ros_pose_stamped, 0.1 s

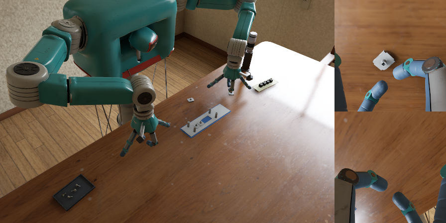R 432 -260 119, 0 0 -100, -100 6 0, 14, tips 0 -14 111, 93 0 111, 0 14 111, -96 0 108. L 394 280 28, 0 1 -100, 69 -72 0, 15, tips 0 14 111, 92 0 112, 0 -14 111, -96 0 109. Base. Camera 917 -643 816, -52 52 -67, 70 71 1
right_pose: {position: {x: 0.4316, y: -0.2597, z: 0.1191}, orientation: {x: -0.687, y: 0.727, z: 0.001, w: 0.002}}
right_gripper: {position: 0.0143}
right_thumb: {thumb_x: 0.0000, thumb_y: -0.0139, thumb_z: 0.1113}
right_index: {index_x: 0.0931, index_y: 0.0000, index_z: 0.1113}
right_middle: {middle_x: 0.0000, middle_y: 0.0139, middle_z: 0.1112}
right_ring: {ring_x: -0.0962, ring_y: 0.0000, ring_z: 0.1085}
left_pose: {position: {x: 0.3936, y: 0.2803, z: 0.0281}, orientation: {x: -0.927, y: -0.374, z: -0.002, w: 0.003}}
left_gripper: {position: 0.0150}
left_thumb: {thumb_x: 0.0000, thumb_y: 0.0143, thumb_z: 0.1114}
left_index: {index_x: 0.0920, index_y: 0.0000, index_z: 0.1122}
left_middle: {middle_x: 0.0000, middle_y: -0.0141, middle_z: 0.1114}
left_ring: {ring_x: -0.0961, ring_y: 0.0000, ring_z: 0.1087}
base: {forward: 0.0000, left: 0.0000, turn_left: 0.000}

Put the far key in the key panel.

right_gripper: {position: 0.0147}
right_thumb: {thumb_x: 0.0000, thumb_y: -0.0136, thumb_z: 0.1108}
right_index: {index_x: 0.0965, index_y: 0.0000, index_z: 0.1080}
right_middle: {middle_x: 0.0000, middle_y: 0.0133, middle_z: 0.1111}
right_ring: {ring_x: -0.0963, ring_y: 0.0000, ring_z: 0.1090}
left_pose: {position: {x: 0.3950, y: 0.2817, z: 0.0247}, orientation: {x: -0.927, y: -0.374, z: -0.002, w: 0.003}}
left_gripper: {position: 0.0152}
left_thumb: {thumb_x: 0.0000, thumb_y: 0.0139, thumb_z: 0.1106}
left_index: {index_x: 0.0963, index_y: 0.0000, index_z: 0.1082}
left_middle: {middle_x: 0.0000, middle_y: -0.0140, middle_z: 0.1115}
left_ring: {ring_x: -0.0961, ring_y: 0.0000, ring_z: 0.1089}
base: {forward: 0.0000, left: 0.0000, turn_left: -0.001}
